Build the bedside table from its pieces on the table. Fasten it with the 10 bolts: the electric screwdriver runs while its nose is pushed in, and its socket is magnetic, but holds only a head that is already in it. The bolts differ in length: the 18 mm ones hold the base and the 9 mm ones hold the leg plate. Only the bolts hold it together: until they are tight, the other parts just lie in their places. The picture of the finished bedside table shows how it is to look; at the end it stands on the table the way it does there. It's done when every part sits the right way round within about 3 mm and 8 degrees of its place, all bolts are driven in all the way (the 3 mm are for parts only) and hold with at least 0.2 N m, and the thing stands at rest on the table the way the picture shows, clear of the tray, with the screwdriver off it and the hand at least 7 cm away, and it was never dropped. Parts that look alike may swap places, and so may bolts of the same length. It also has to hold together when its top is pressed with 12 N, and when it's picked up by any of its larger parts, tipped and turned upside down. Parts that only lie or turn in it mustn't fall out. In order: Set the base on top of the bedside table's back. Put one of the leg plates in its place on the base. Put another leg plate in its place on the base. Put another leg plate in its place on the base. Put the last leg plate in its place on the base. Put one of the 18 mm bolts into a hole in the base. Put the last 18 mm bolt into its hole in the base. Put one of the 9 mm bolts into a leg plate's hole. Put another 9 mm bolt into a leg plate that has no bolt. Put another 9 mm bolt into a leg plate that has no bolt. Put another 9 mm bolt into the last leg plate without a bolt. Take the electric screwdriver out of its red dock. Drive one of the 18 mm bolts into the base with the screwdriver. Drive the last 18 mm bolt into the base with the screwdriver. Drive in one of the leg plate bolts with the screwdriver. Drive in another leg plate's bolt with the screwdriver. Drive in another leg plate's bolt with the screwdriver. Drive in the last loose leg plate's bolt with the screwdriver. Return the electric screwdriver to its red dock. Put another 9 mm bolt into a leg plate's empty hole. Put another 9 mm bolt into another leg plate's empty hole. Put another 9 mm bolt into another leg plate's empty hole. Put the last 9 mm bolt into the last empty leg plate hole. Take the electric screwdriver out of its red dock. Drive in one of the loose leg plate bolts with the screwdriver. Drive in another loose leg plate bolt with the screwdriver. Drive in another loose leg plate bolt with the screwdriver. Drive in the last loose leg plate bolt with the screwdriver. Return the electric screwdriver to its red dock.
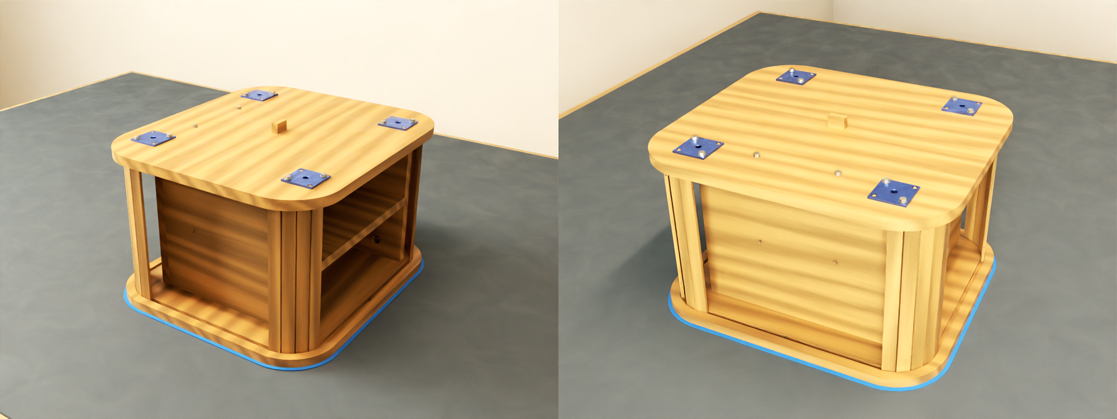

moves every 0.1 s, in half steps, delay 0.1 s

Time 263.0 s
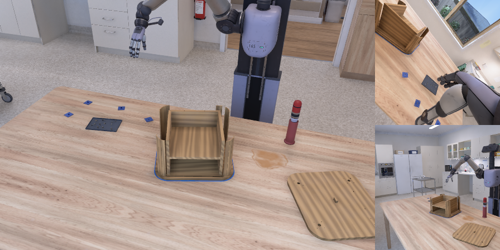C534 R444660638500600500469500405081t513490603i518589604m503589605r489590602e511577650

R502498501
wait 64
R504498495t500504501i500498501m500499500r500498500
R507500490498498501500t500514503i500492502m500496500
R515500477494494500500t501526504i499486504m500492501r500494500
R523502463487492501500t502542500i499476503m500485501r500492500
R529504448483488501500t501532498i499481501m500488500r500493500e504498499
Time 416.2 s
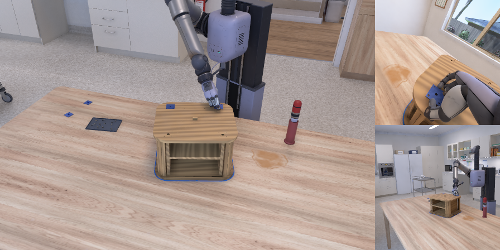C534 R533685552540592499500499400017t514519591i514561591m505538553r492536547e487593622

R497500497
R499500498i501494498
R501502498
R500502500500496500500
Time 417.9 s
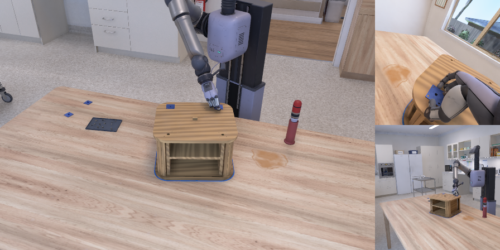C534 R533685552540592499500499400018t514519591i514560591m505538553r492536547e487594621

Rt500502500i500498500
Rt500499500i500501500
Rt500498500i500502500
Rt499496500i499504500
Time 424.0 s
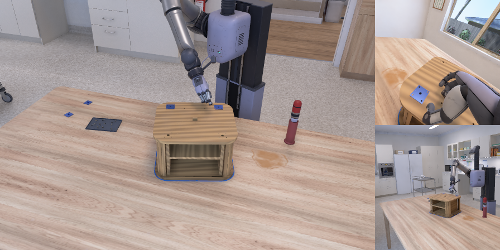C534 R525676552545589501501500400028t513511590i513568591m505537562r492534556e482590628

R502456501
R502472501
hold
hold
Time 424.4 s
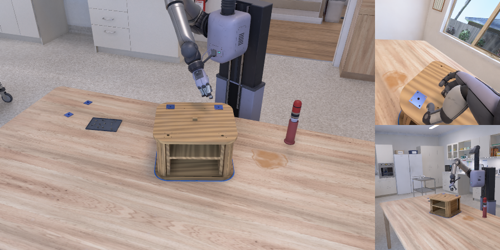C534 R525670552545589501501501400028t513511590i513568591m505537562r492534556e483587631

hold
R502498501
hold
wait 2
B501496500
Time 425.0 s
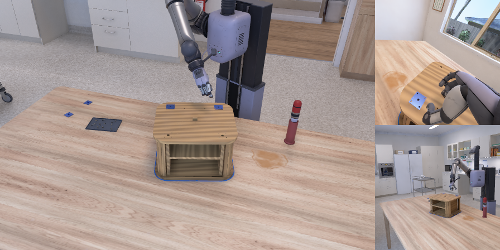C534 R525670552545589501501501400028t513511590i513568591m505537562r492534556e483587631

B504489500
B507480500
B510471500
B513462500
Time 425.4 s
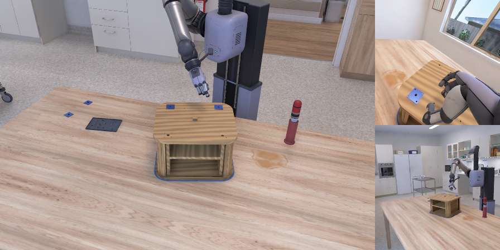C534 R516670556545589501501501400028t513511590i513568591m505537562r492534556e476586634

B516455499
B518450499
B520445500
B522440500
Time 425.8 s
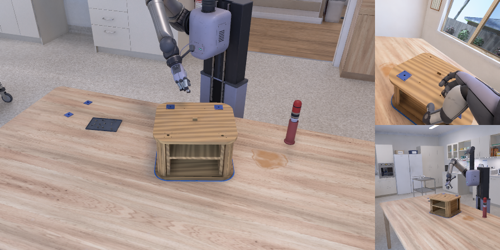C534 R497670564545589501501501400028t513511590i513568591m505537562r492534556e456586643

B523436500
B523434499
B523433499
B523434499
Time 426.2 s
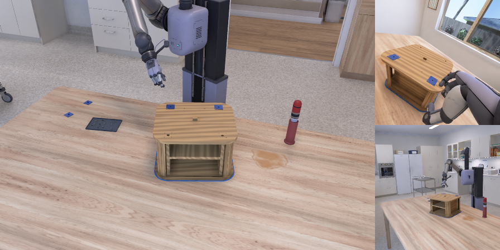C534 R469670576545589501500501400028t513511590i513568591m505537562r492534556e428587655

B523436500
B522439500
B520442500
B518447499
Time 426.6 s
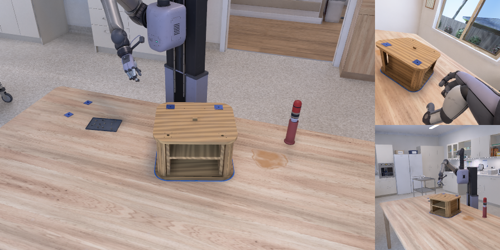C534 R441670589545589501500501400028t513511590i513568591m505537562r492534556e402587667

B516454499
B514461500
B511469500
B508477500
